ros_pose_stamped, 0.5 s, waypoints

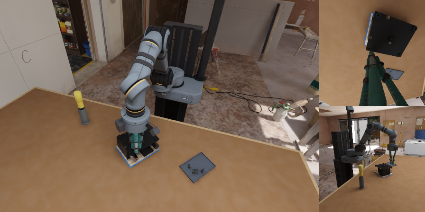R 592 -39 125, 0 0 -100, -93 -37 0, 16. Base. Camera 998 124 704, -76 -16 -63, -26 96 8
pose: {position: {x: 0.5923, y: -0.0387, z: 0.1254}, orientation: {x: -0.827, y: 0.562, z: 0.003, w: 0.001}}
gripper: {position: 0.0157}
base: {forward: 0.0000, left: 0.0000, turn_left: 0.000}

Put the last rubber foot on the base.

pose: {position: {x: 0.5964, y: -0.0579, z: 0.0992}, orientation: {x: -0.820, y: 0.573, z: -0.002, w: 0.000}}
gripper: {position: 0.0137}
base: {forward: 0.0000, left: -0.0001, turn_left: 0.000}
